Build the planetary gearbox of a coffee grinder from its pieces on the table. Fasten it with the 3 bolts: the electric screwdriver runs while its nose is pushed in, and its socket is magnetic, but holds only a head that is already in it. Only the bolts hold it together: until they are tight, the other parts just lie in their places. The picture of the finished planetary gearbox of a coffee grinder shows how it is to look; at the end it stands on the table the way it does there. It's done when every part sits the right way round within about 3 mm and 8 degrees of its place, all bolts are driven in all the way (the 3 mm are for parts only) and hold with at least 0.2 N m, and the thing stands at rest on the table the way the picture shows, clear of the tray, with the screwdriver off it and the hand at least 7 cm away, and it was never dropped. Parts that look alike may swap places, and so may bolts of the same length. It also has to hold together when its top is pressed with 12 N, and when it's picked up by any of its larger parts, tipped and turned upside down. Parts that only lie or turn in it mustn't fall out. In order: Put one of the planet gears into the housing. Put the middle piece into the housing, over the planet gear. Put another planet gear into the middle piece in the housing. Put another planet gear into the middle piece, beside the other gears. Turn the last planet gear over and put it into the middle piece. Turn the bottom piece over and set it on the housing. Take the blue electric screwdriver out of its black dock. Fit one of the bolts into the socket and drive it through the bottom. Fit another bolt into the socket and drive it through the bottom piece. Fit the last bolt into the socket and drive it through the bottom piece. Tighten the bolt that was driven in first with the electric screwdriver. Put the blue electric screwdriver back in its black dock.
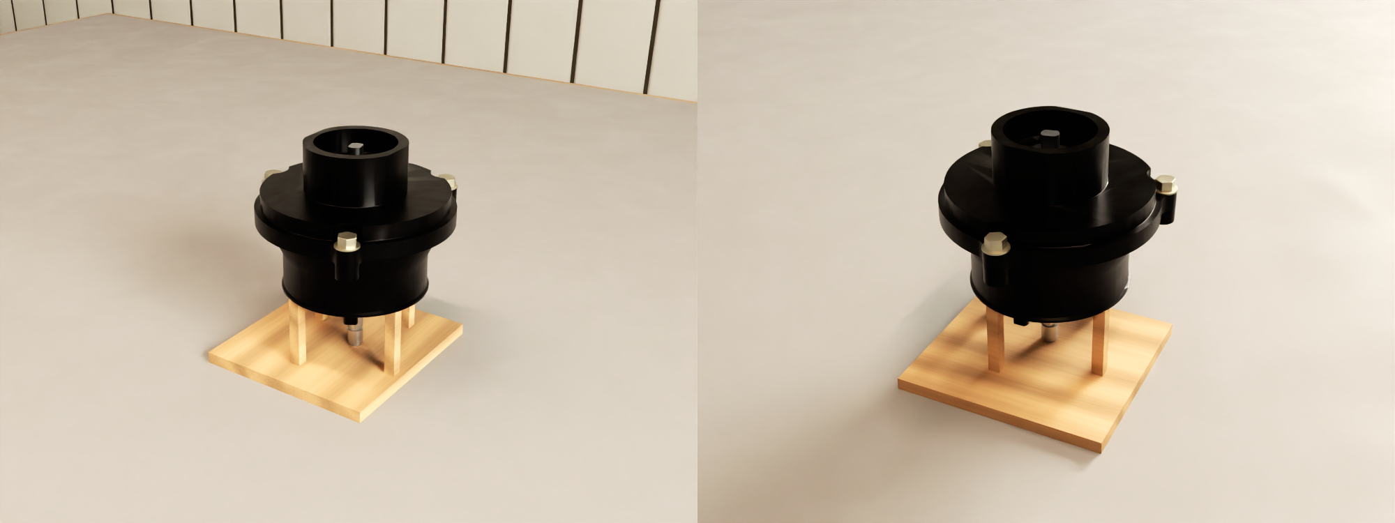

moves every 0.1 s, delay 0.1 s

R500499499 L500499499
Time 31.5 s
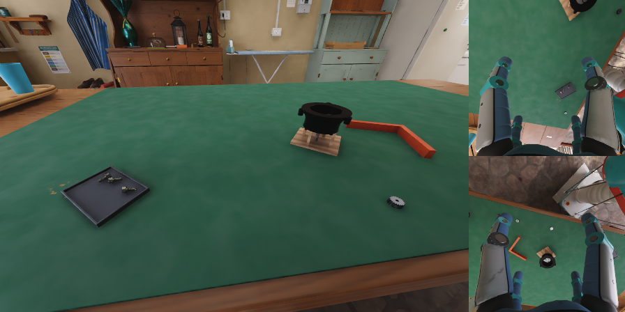C535 R573463274500600500408500540126t500427623i572500623m500572623r428500623e622431225 L483466344500600500592500461126t500573623i573500623m500427623r427500623e422445323 E523535

hold
R499498499 L499498499
hold
hold
hold
R500498499
hold
hold
hold
hold
hold
L500498499
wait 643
L498499498
L494500495
L489503490e484497496
L482506482e472492492
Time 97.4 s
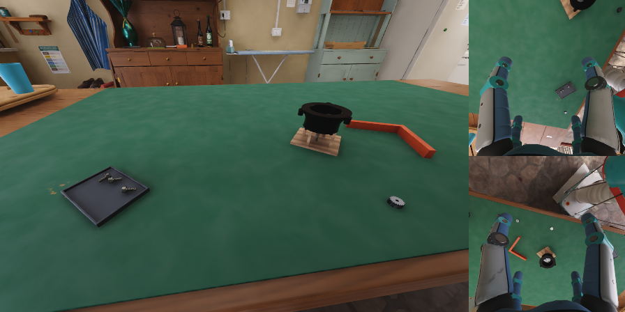C535 R573463274500600500408500540126t500427623i572500623m500572623r428500623e622431225 L482467343500600500592500460126t500573623i573500623m500427623r427500623e420445323 E523535

L475508475e463488487
L470510471e458487482
L468511470
L471510471
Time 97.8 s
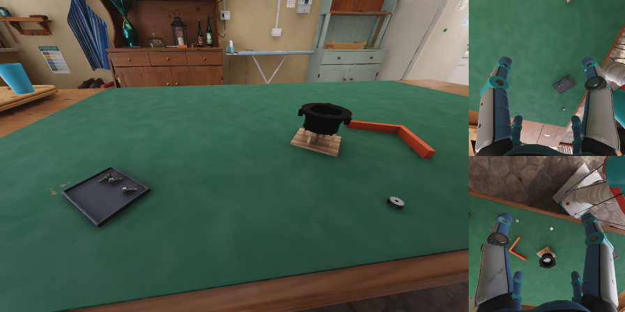C535 R574465275500600500408500539126t500427623i572500623m500572623r428500623e623433227 L471474333500600500592500461126t500573623i573500623m500427623r427500623e406442318 E523535

L475508474
L481505482
L488503489
L495501495
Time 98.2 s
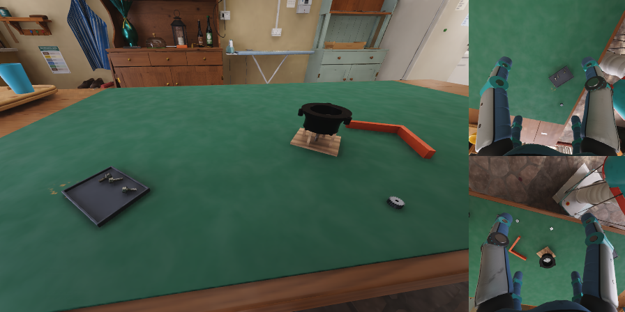C535 R574465275500600500408500539126t500427623i572500623m500572623r428500623e623433227 L462478323500600500592500461126t500573623i573500623m500427623r427500623e393443312 E523535

hold
hold
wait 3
R500498498 B500500496
R502498496500501500500 L503498500500501500500 B500500489
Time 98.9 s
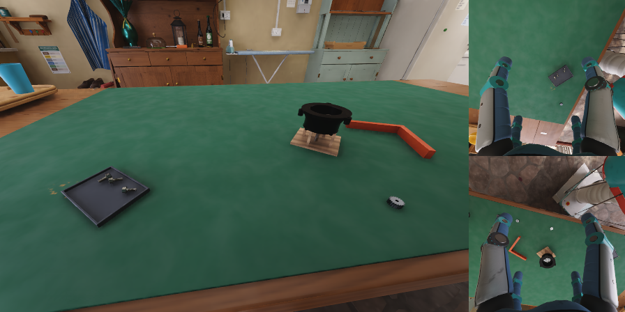C535 R574465275500600500408500539126t500427623i572500623m500572623r428500623e623433226 L461478323500600500592500461126t500573623i573500623m500427623r427500623e392443311 E523535

R505498492500502500500 L509498501500502500500 B500500478
R508499488500504500500 L514498502501504500500 B500499468
R510499487500504500500 L517499503501504500500 B500498460
R510499488500504500500 L518499503500504500500 B500497452
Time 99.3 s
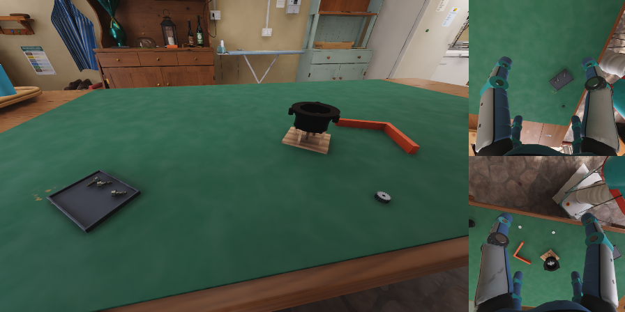C535 R577465271500600499410500544126t500427623i572500623m500572623r428500623e625433221 L466478324500600500590500457126t500573623i573500623m500427623r427500623e397443314 E523535

R509499488500504500500 L517499502500504500500e516497507 B500496445
R509498487500503500500 L516498500500504500500 B500494438
R509498488500503500500 L515498499500503500500 B500492434
R508499491500503500500 L514499500500502500500 B500490431
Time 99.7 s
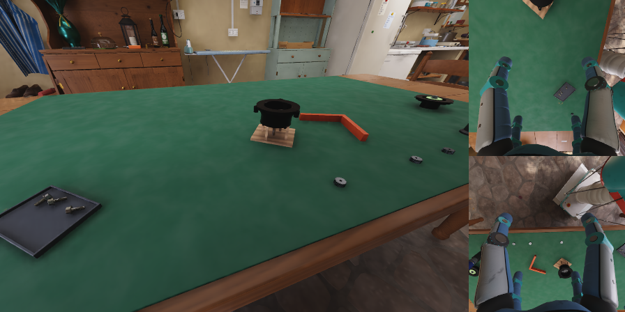C535 R583462267500600500411500546126t500427623i572500623m500572623r428500623e632431214 L474476323500600500589500455126t500573623i573500623m500427623r427500623e408440317 E523535

R507499492500502500500 L512499499500502500500 B501487426
R508498492500502500500 L511498499500502500500 B500485424
R507498493 L509498498 B500483426
R505498495 L505499497 B500480427
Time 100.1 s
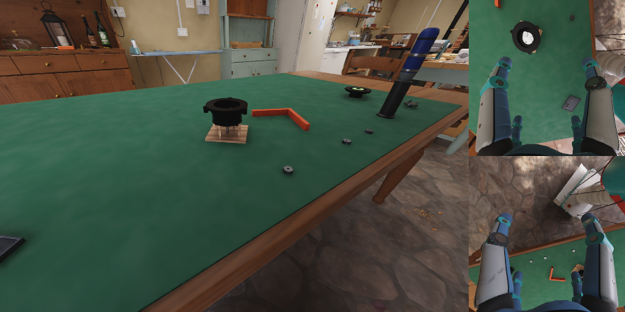C534 R584466262500600500415500553126t500427623i572500623m500572623r428500623e628435209 L479479326500600500585500447126t500573623i573500623m500427623r427500623e409444323 E523535

R505499497 L505499497 B501477429
R504500500500499500500 L503499497500499500500 B501474434
R503498502500498500500 L499499496 B500471440
R501498505500498500500 L496498496500498500500 B499468447
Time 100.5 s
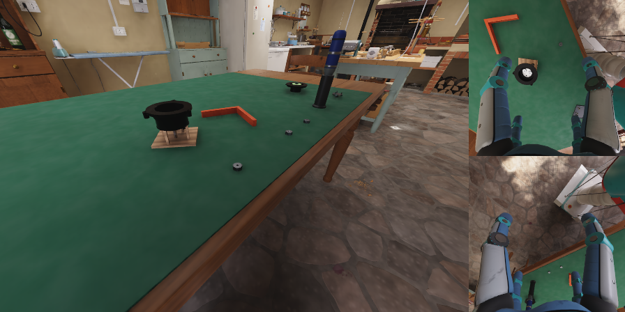C535 R588462258500600500415500553126t500427623i572500623m500572623r428500623e631432204 L484475322500600500585500448126t500573623i573500623m500427623r427500623e414440321 E523535

R500498505500498500500 L495498495500497500500 B499466449
R502499503500498500500 L498498496500498500500 B499464456
R500499506500497500500 L495499496500497500500 B498462467
R496498509500496499500 L489499495500496499500 B497460475
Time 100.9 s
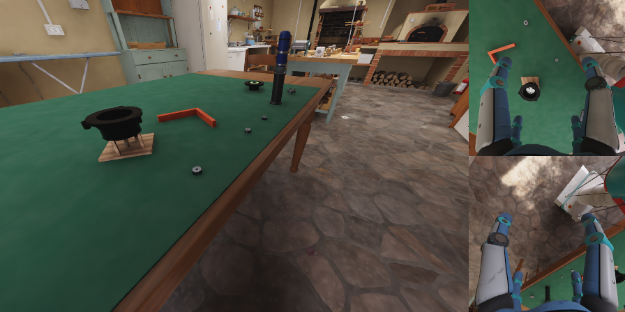C534 R584462262499600500414500550126t500427623i572500623m500572623r428500623e626432207 L478476323499600500587500450126t500573623i573500623m500427623r427500623e408440322 E523535

R496498508500497499500 L489498495500497499500 B497458478
R498498506500498500500 L492498495500498500500 B497457483
R498499507500497500500 L493498496500497500500 B496456496
R494499510500496500500 L487499496500496500500 B498455503
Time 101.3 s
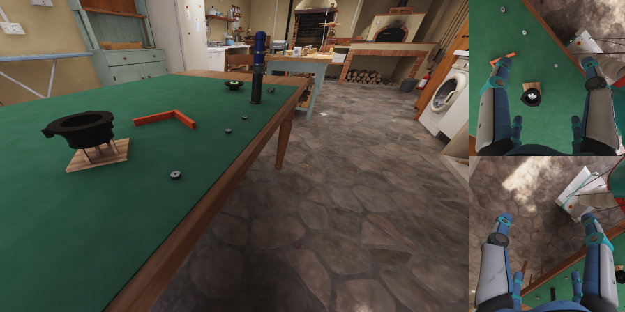C535 R588463266500600500410500544126t500427623i572500623m500572623r428500623e631433214 L477476319500600500590500457126t500573623i573500623m500427623r427500623e407440317 E523535

R492497507501497500500 L487498495500497500500 B505456498
R499499504 L496499498 B517455509
R499501511499498500500 L495500502500498501500 B529456518
R494500513499496500500 L489500501500497500500 B539457520
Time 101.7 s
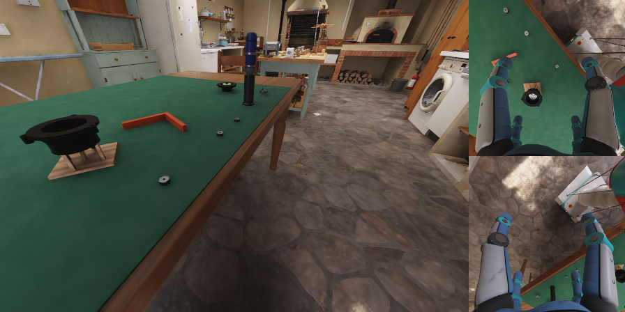C534 R585463272500600501408500540126t500427623i572500623m500572623r428500623e629433220 L472476320500600500592500460126t500573623i573500623m500427623r427500623e402440318 E523535

R493498508 L490499499500497500500 B547458521
R496498503 L495498497 B554459522
R498499503500499500500 L497498499500499500500 B559460522
R498499503 L497499502 B562461522
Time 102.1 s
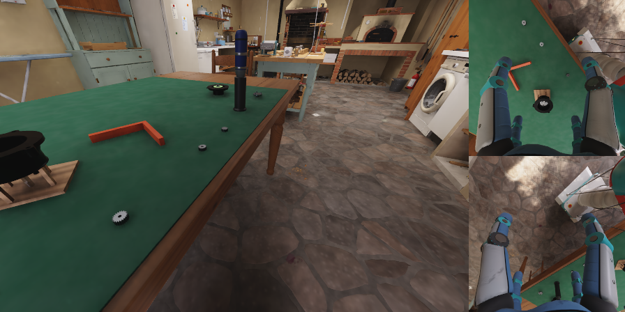C535 R582464276500600500407500537126t500427623i572500623m500572623r428500623e627434225 L468477320500600501593500464126t500573623i573500623m500427623r427500623e398441317 E523535

R498498501 L497498501 B563462522
R497498499 L497498499 B561463523
R497498499 L497498499 B557464523
R496498500 L496498500 B551465523
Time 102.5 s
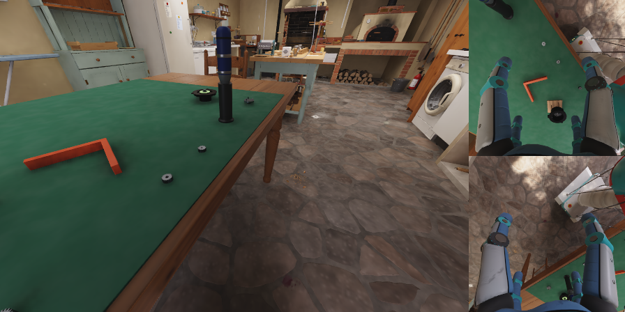C535 R583463278500600499406500535126t500427623i572500623m500572623r428500623e628433226 L468476321500600500594500465126t500573623i573500623m500427623r427500623e398440316 E523535

R497498500 B543466523
R497498499 L497498498 B534466523
R497498498 L497498498 B523467523
R497498498 L497498498 B511467524
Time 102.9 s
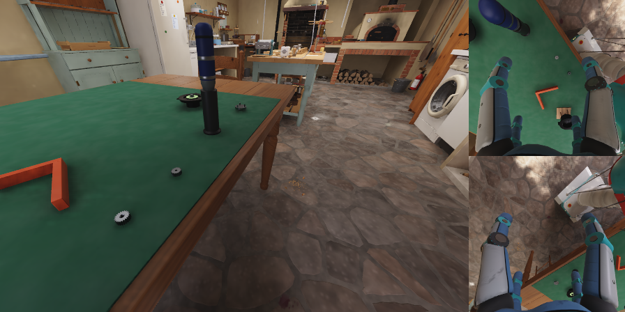C535 R583465275500600499407500537126t500427623i572500623m500572623r428500623e628434224 L469478320500600500593500464126t500573623i573500623m500427623r427500623e398442314 E523535

R497498498 L496498498 B503467526
R496498498 L495498497 B499467525
R498498499 L499499500 B498469519
R501499497500501500500 L503499501 B498470517
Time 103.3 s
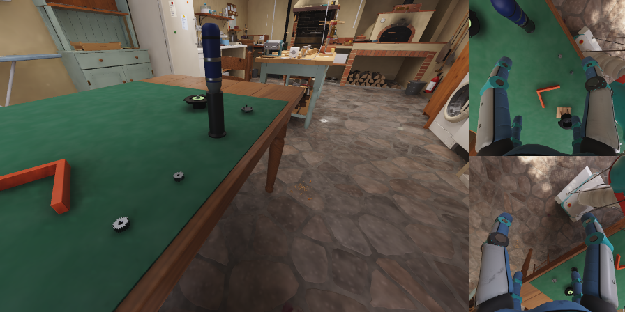C535 R579464275500600500406500535126t500427623i572500623m500572623r428500623e625434225 L463478317500600500594500465126t500573623i573500623m500427623r427500623e394442310 E523535

R500499498 L501499500 B498470525
R494498502500499500500 L492498498500499500500 B497471532
R491498506500498500500 L488499498 B497473535
R492499506500498500500 L490499499500498500500 B497474538
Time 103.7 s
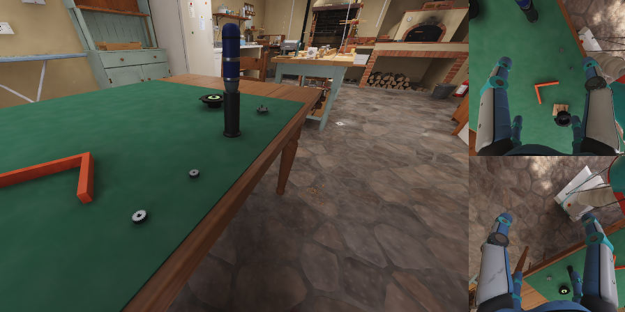C535 R578461278500600499406500535126t500427623i572500623m500572623r428500623e625431229 L463474321500600500594500466126t500573623i573500623m500427623r427500623e393439313 E523535

R494499507500498500500 L491499499500498500500 B497475547
R490499509500497500500 L486499497500497500500 B497477555
R489498509501497500500 L485499497500497500500 B497479558
R490499508500497500500 L486498497500498500500 B496481565
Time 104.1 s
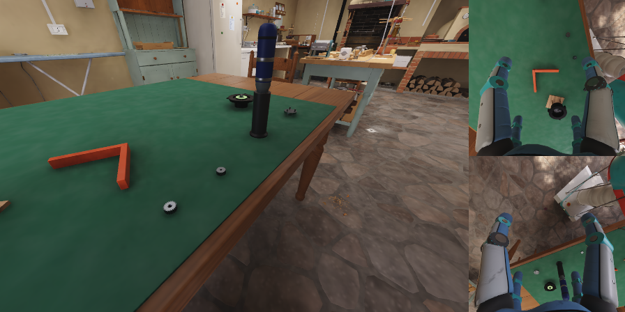C535 R575464280500600499405500531126t500427623i572500623m500572623r428500623e624433232 L458478317500600500595500470126t500573623i573500623m500427623r427500623e389442305 E523535

R490499508500497500500 L486498498500498500500 B496483569
R489498506 L487498498500498500500 B496486568
R491498504 L491499500 B496489571
R492499505500499500500 L491499500500499500500 B496491576
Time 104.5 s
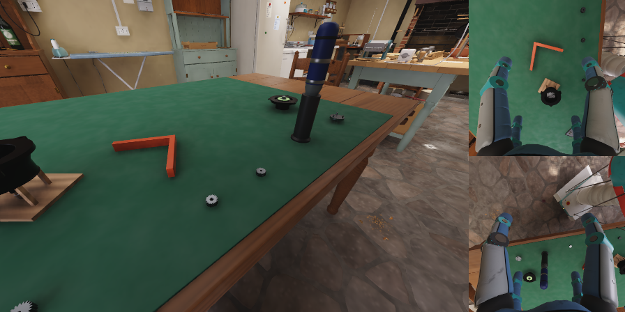C535 R572465280500600500404500530126t500427623i572500623m500572623r428500623e620434236 L455479317500600500596500470126t500573623i573500623m500427623r427500623e383443301 E523535

R491498505500498500500 L489498499500498500500 B497494578
R491498505 L489498499 B498496579
R492499504500499500500 L491499500500499500500 B499499582
R492499504 L491499500500499500500 B500502584
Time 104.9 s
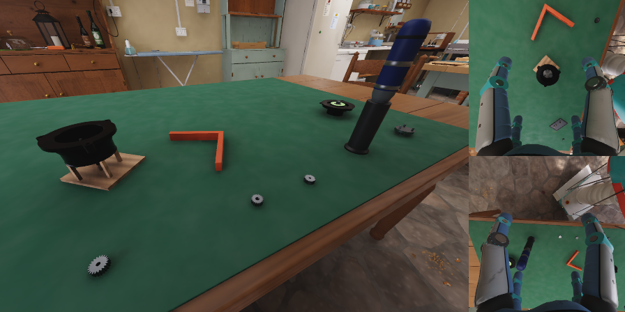C534 R565463288500600499403500523126t500427623i572500623m500572623r428500623e617431243 L445476315500600500597500477126t500573623i573500623m500427623r427500623e378441296 E523535

R492499504501499500500 L491499501500499500500 B500505584
R493499503 L493498501 B500507583
R495498500500500500500 L495498501 B501510581
R496498500 L496498503 B502513579
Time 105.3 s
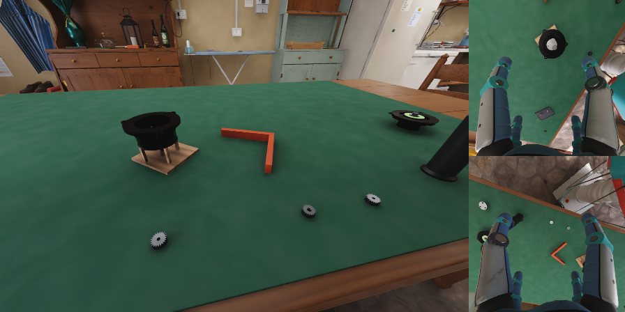C535 R559462286500600500403500526126t500427623i572500623m500572623r428500623e609430243 L440475318500600500597500474126t500573623i573500623m500427623r427500623e371440294 E523535

R497499500500501500500 L497499504500501500500 B502515576
R498499499 L500499504 B501518569
R501499496500502500500 L504499505500502500500e504498504 B500520560
R502499494500503500500 L506498505500503500500 B499523557
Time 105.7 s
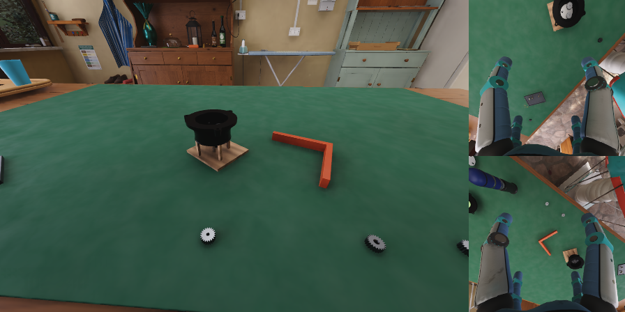C534 R560464291500600500403500524126t500427623i572500623m500572623r428500623e613432247 L440478321500600500597500476126t500573623i573500623m500427623r427500623e375443297 E523535

R500499496500503500500 L503498505500503500500 B498525556
R498498498 L499499505 B498528553
R498498498500501500500 L499499504500501500500 B497530550
R499498497500501500500 L501498503500501500500 B497532542
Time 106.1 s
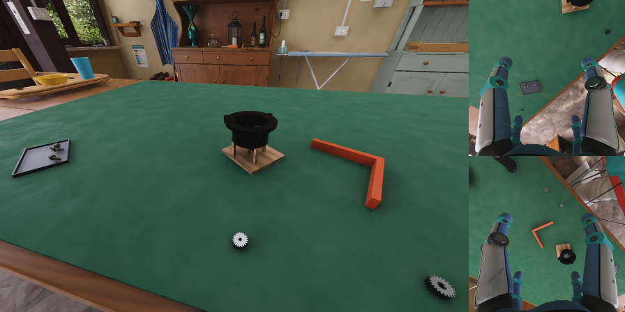C535 R561465285500600500404500527126t500427623i572500623m500572623r428500623e615432242 L442479318500600500597500474126t500573623i573500623m500427623r427500623e377443292 E523535

R501498496500502500500 L505498504500502500500 B497534537
R502499496500503500500 L505498505501503500500 B497535533
R502499495500503500500 L505499505500503500500 B496537526
R503498494500502500500 L506499504500502500500 B496538523
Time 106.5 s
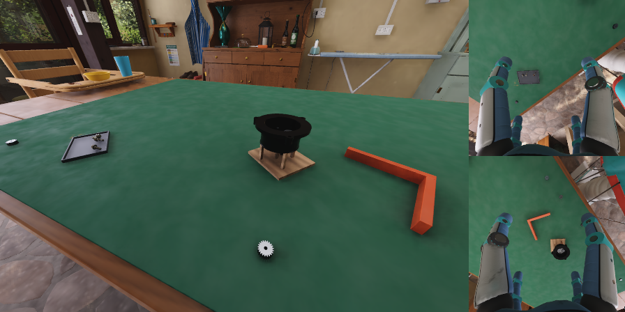C534 R562464283500600500405500533126t500427623i572500623m500572623r428500623e616430239 L446477323500600500595500468126t500573623i573500623m500427623r427500623e380442299 E523535

R501497494 L503498501 B497538526
R498498497500501500500 L500498500501501500500 B498539520
R502499496500502500500 L505499503500502500500
R506499492500503500500 L511498503500503500500
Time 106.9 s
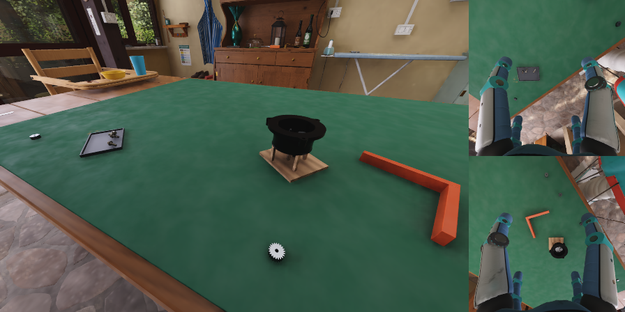C534 R563464281500600499407500536126t500427623i572500623m500572623r428500623e617430237 L448477324500600500594500465126t500573623i573500623m500427623r427500623e382442301 E523535

R505498492 L509498502500503500500
R502499496500501500500 L504499502
R501499498500501500500
L501498500
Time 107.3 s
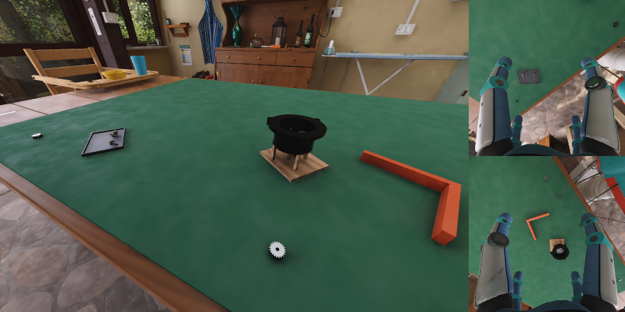C534 R565464278500600500408500539126t500427623i572500623m500572623r428500623e619430234 L452477326500600500592500461126t500573623i573500623m500427623r427500623e385443304 E523535

hold
L500498499
R501499498 L501499500500501500500
R501499499500501500500 L502499500
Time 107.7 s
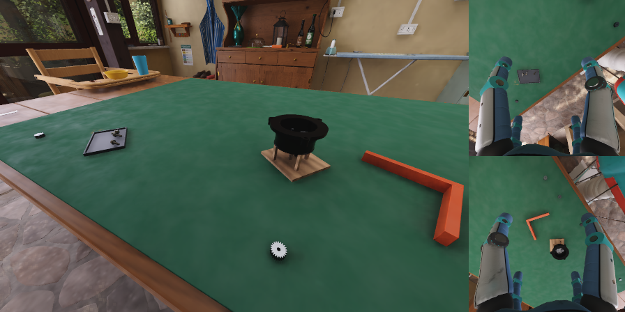C535 R567465278500600500408500539126t500427623i572500623m500572623r428500623e620431234 L453478326500600500592500462126t500573623i573500623m500427623r427500623e387444305 E523535

R499498499500500500500 L500498499500500500500 B500500500
R499497499 L498496499
R498491498 L497491498
R501483498e501486497 L503484500e504498508
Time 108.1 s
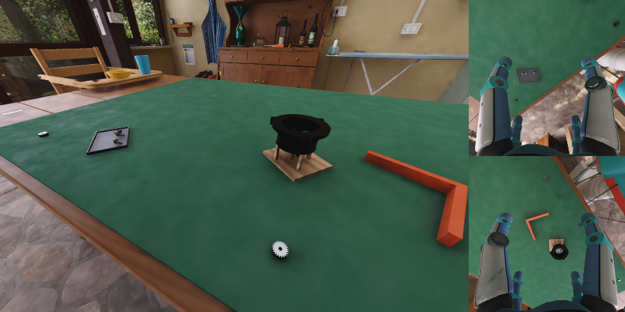C535 R567465278500600499408501539126t500427623i572500623m500572623r428500623e620431234 L453478326500600500592500461126t500573623i573500623m500427623r427500623e387444305 E523535

R502477497500501500500e501477497 L504477501500501500500e506494511
R500472497e501472498 L501472499e503486508
R498471498e500471500 L498471497e501482505
R499471500500499500500e500471502 L498471498500499500500e501482504
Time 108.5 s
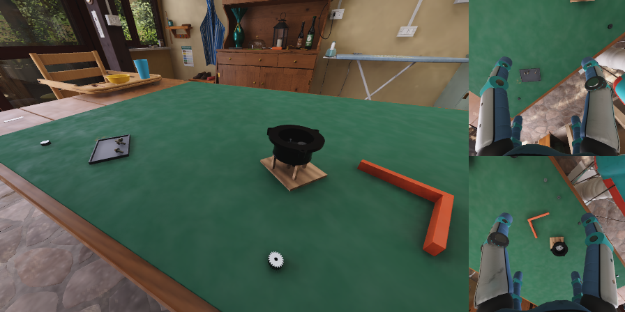C535 R565462278500600500408500540126t500427623i572500623m500572623r428500623e617429232 L452475327500600500592500460126t500573623i573500623m500427623r427500623e386447308 E523535

R500474502e502474503 L498474500e501484505
R500479501e503478503 L499479500e501488506
R499485500e504484503 L499485499
Le501501505
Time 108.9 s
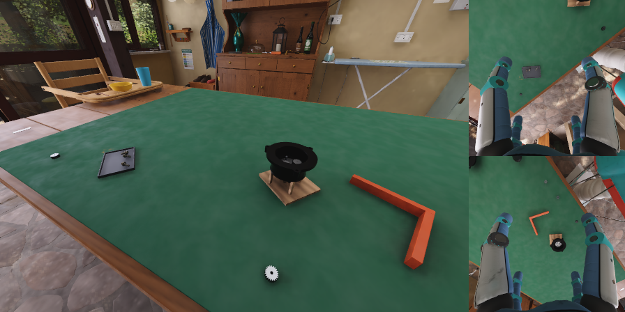C534 R565460279500600499408500540126t500427623i572500623m500572623r428500623e615428232 L452474328500600500592499460126t500573623i573500623m500427623r427500623e388450311 E523535

hold
hold
hold
hold
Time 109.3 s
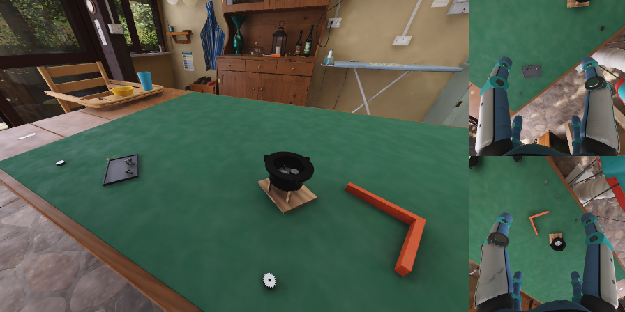C535 R565464279500600499408500539126t500427623i572500623m500572623r428500623e617430233 L452477327500600500592500461126t500573623i573500623m500427623r427500623e388454311 E523535

hold
E499500
E486500
E459501
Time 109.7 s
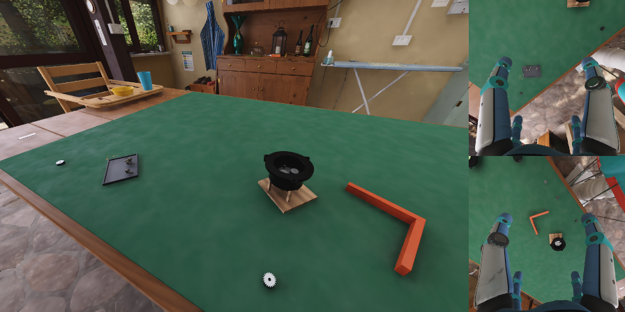C535 R565463279500600500408500539126t500427623i572500623m500572623r428500623e617429233 L452476327500600500592500461126t500573623i573500623m500427623r427500623e388454311 E523535

E429502
E411502
E414502
E438501
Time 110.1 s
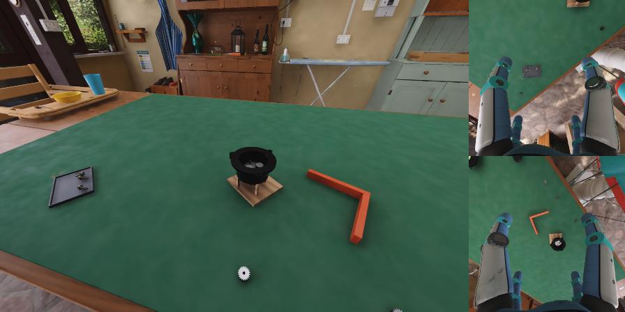C535 R555465291500600500402500521126t500427623i572500623m500572623r428500623e615431256 L435478317500600500598500479126t500573623i573500623m500427623r427500623e376456289 E509535

hold
hold
hold
hold
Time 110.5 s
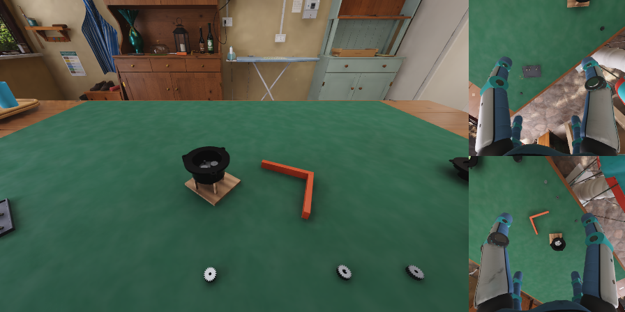C535 R536466301500600500400500495126t500427623i572500623m500572623r428500623e603432282 L413479295500600500600500505126t500573623i573500623m500427623r427500623e364457253 E497535

hold
hold
hold
hold
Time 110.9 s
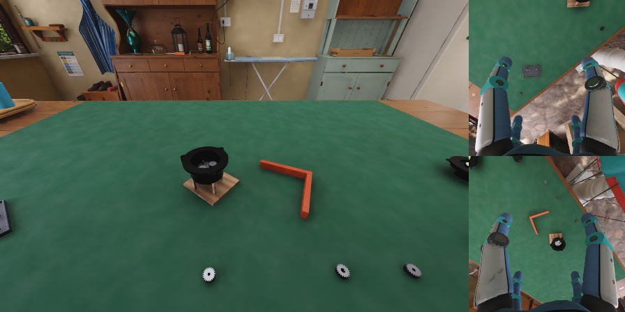C535 R536466301500600500400500494126t500427623i572500623m500572623r428500623e603432283 L413479294500600500600500506126t500573623i573500623m500427623r427500623e363457251 E497535

hold
hold
hold
hold
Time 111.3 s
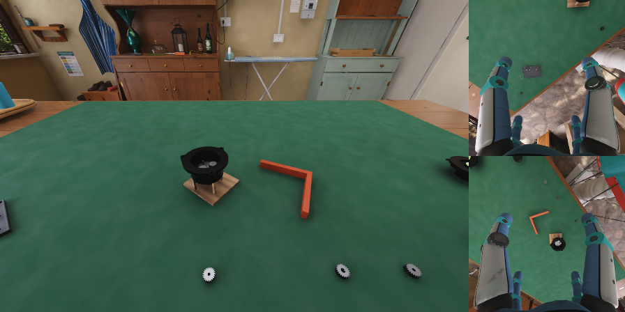C535 R536466301500600500400500494126t500427623i572500623m500572623r428500623e603432283 L413479294500600500600500506126t500573623i573500623m500427623r427500623e363457251 E497535

hold
hold
hold
hold
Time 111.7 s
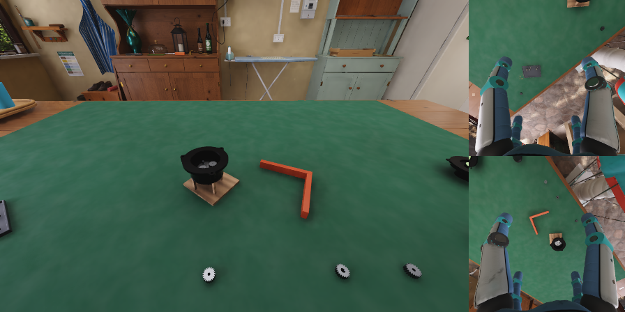C535 R536466301500600500400500494126t500427623i572500623m500572623r428500623e603432283 L413479294500600500600500506126t500573623i573500623m500427623r427500623e363457251 E497535

hold
hold
hold
hold
